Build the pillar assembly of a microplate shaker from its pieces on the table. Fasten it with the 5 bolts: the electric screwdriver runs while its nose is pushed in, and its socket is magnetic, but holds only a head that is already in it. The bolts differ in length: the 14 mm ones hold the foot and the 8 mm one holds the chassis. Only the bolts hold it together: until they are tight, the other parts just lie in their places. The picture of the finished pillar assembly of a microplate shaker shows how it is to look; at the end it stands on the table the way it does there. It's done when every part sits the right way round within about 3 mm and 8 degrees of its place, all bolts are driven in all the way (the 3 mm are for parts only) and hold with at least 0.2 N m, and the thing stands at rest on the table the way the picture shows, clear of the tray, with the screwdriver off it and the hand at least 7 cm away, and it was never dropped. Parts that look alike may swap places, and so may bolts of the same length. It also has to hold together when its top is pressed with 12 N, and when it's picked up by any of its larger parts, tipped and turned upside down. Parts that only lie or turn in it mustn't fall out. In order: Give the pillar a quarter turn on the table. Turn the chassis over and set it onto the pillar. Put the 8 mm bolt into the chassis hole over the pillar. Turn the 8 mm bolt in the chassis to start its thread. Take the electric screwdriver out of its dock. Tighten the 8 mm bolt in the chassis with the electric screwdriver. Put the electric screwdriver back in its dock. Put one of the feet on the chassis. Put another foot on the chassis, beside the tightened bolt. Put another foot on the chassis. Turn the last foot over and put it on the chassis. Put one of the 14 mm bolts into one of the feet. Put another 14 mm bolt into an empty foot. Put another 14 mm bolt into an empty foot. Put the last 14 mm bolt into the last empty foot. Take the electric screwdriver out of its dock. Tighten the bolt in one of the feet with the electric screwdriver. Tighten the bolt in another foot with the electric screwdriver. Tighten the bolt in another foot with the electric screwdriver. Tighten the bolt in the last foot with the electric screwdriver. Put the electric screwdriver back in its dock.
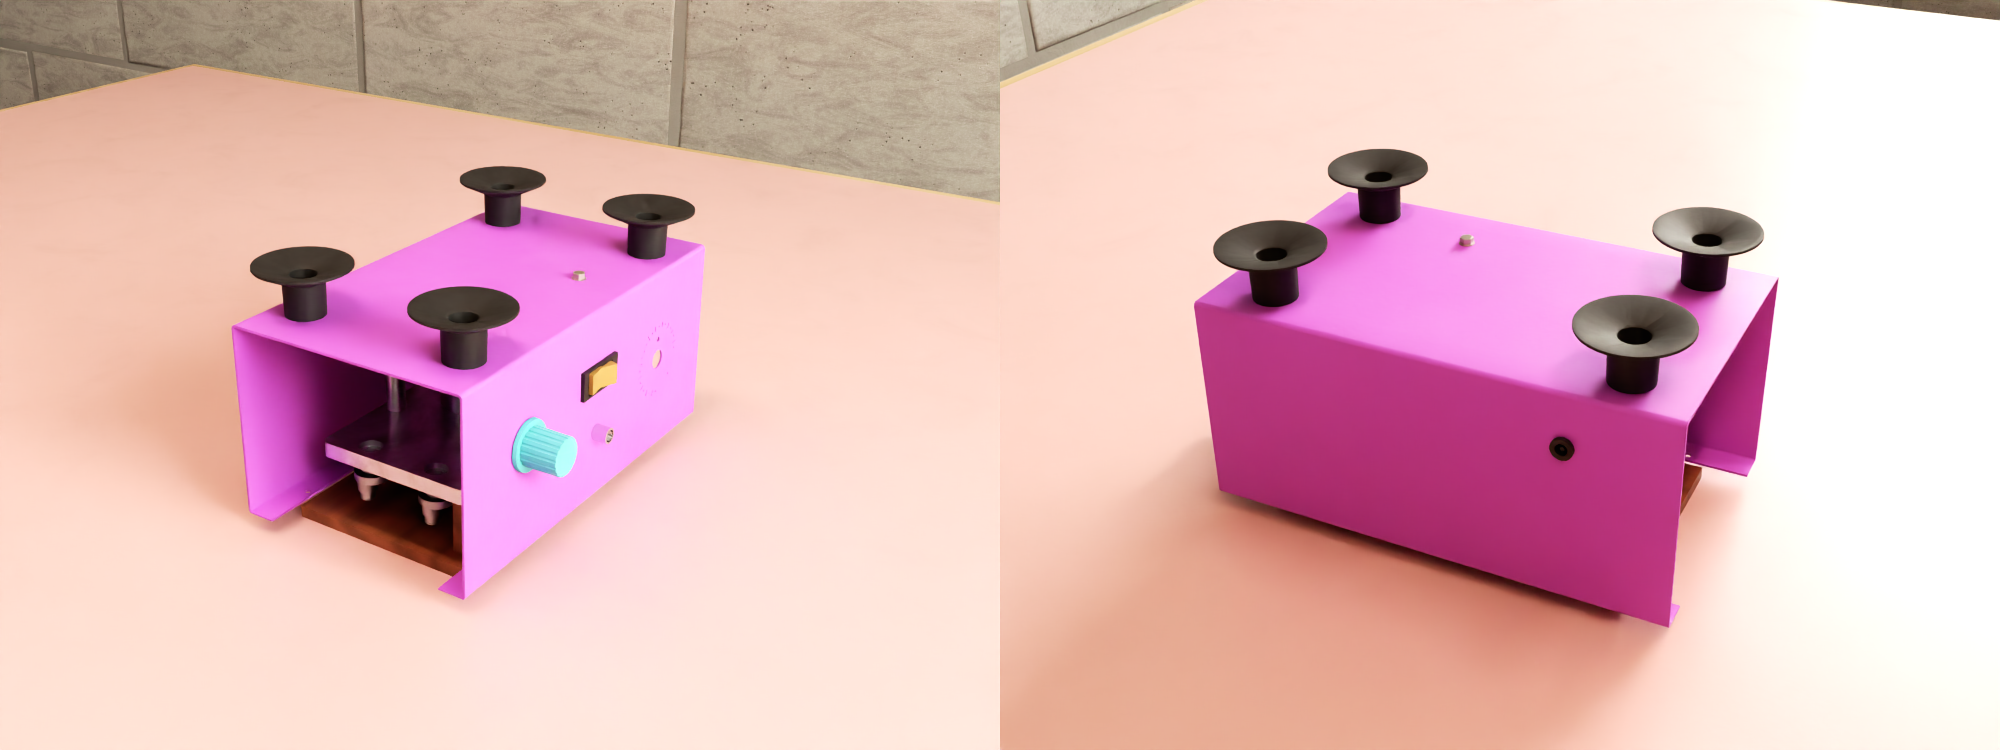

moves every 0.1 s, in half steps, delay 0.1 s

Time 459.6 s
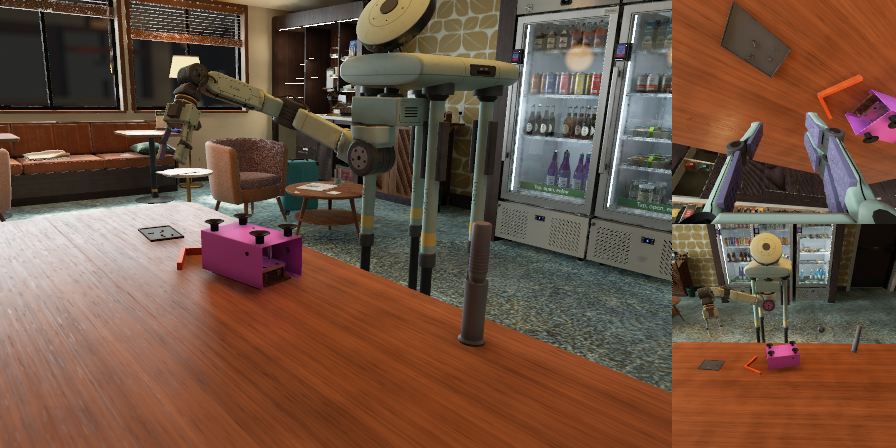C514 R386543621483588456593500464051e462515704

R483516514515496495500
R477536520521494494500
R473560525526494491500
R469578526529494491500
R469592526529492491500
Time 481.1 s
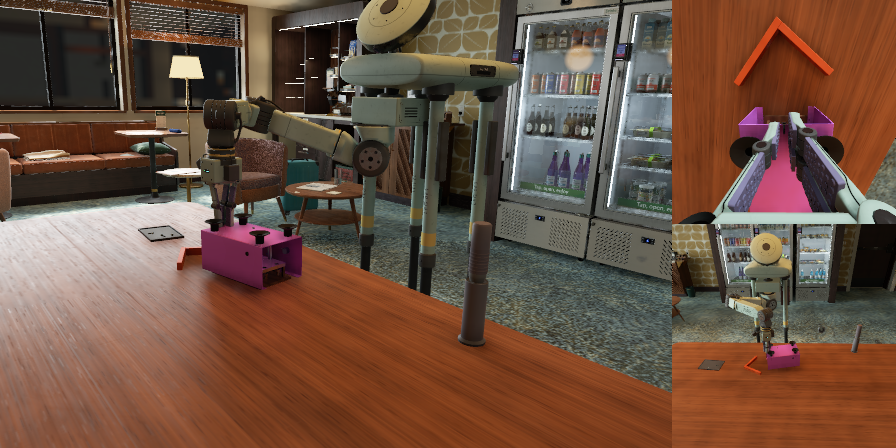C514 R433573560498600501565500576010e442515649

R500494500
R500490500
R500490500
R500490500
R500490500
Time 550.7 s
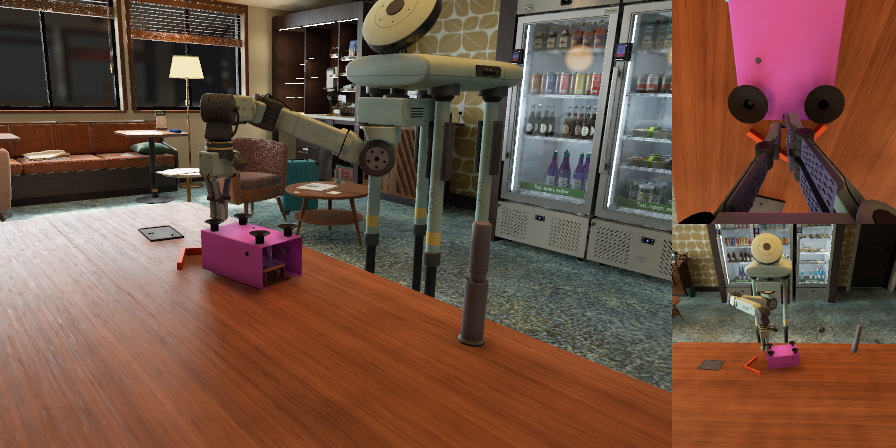C514 R432570563499600501437500423006e447513652

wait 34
R500504500
R499506502
R499508502498502499500
R499510502
R500510500
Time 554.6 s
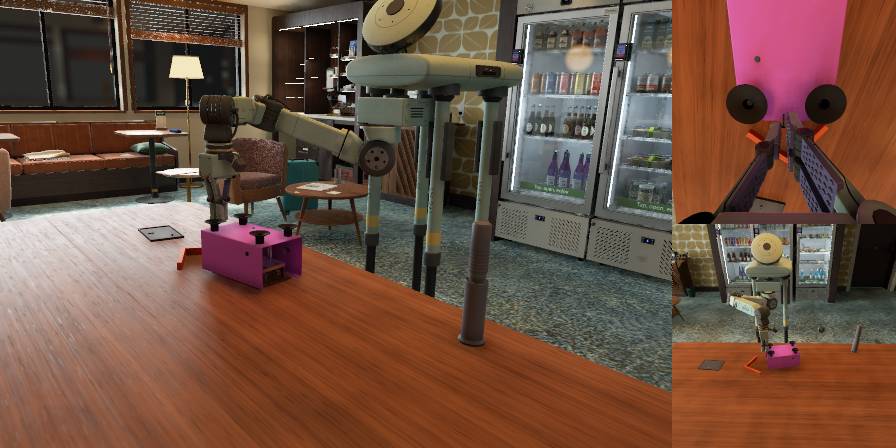C514 R432571563500600500436500423006e447514652

R500510500500502500500
R500508500
R499506502499502502500
hold
R500502500
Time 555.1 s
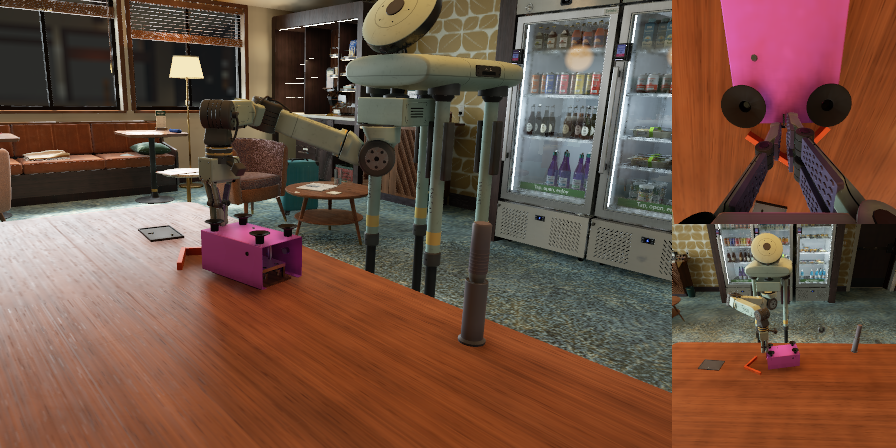C514 R432573564499600500435499424006e447515653

hold
hold
hold
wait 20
R500500500500500500504
hold
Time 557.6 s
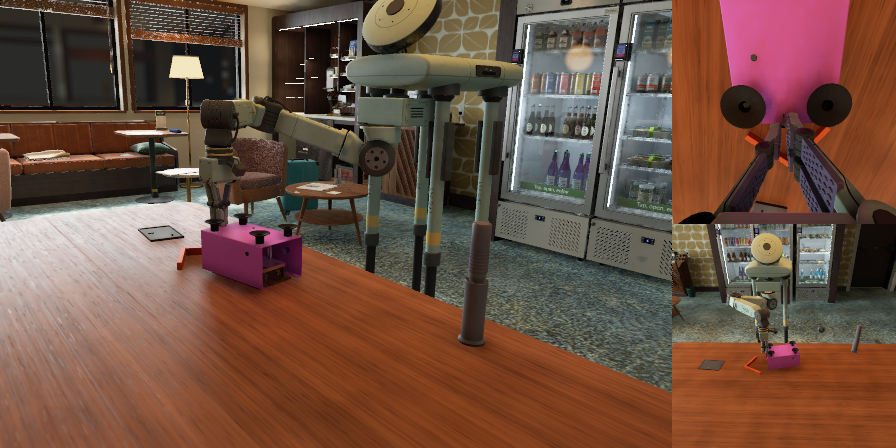C514 R432573563499600500435499424006e447515653

hold
R500498500
R500496500
R500492500
R500490500
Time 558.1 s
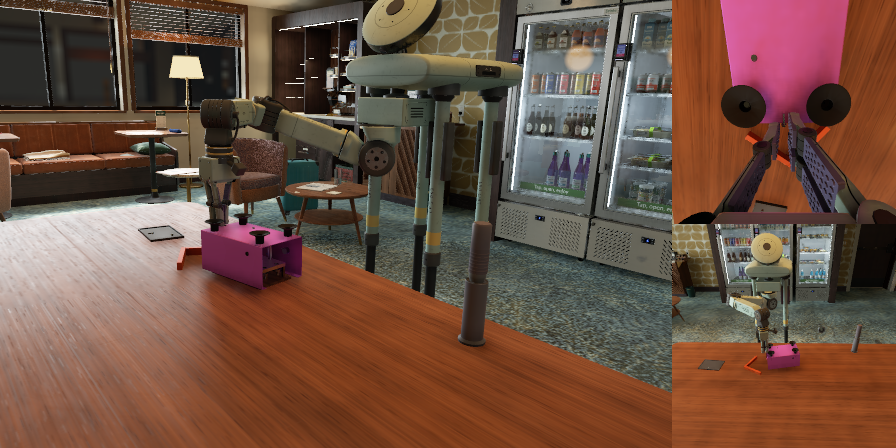C514 R432573563499600500435499424010e447515653

R500490500
R500490500
R500490500
R500492500
hold
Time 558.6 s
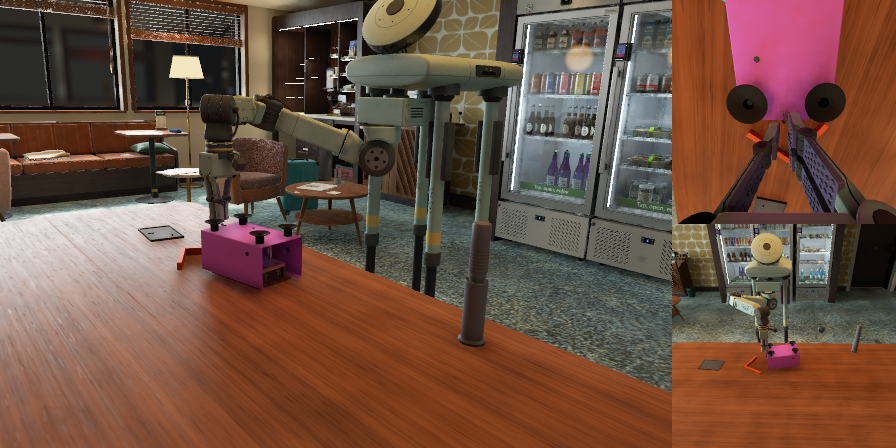C514 R432570563499600500435499424010e447513653

hold
R500500500
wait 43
R497500503498500496500
R492498506494500492500
R487498510487500484500
R485500511480500477500
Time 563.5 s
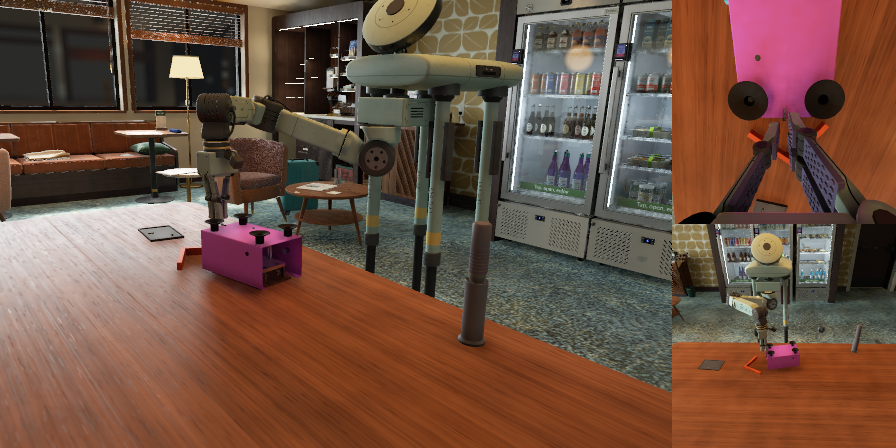C514 R431570564503600497435500424010e447514654

R484504513474500469500
R484506513470500464500
R488508511467498461500
R491508508466498460500
R492510506466500460500
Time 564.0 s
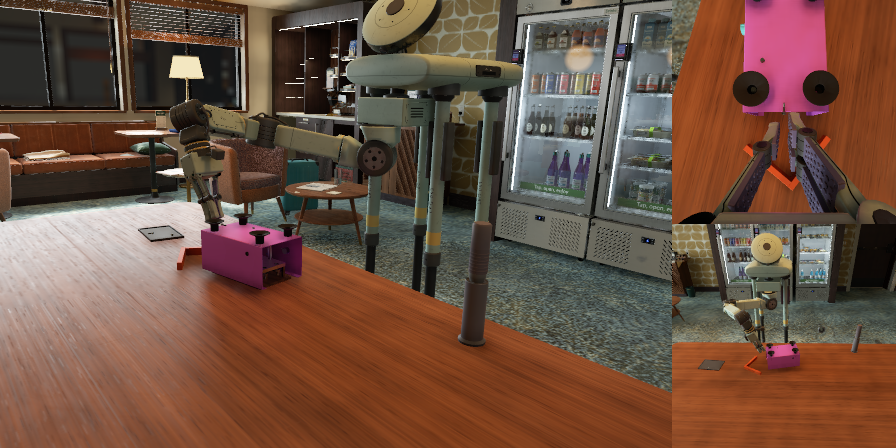C514 R427571567532591472436499424010e444528664

R493510505467500459500
R493510505467498459500
R493510505466498457500
R495512503466500460500
R496512505467500459500
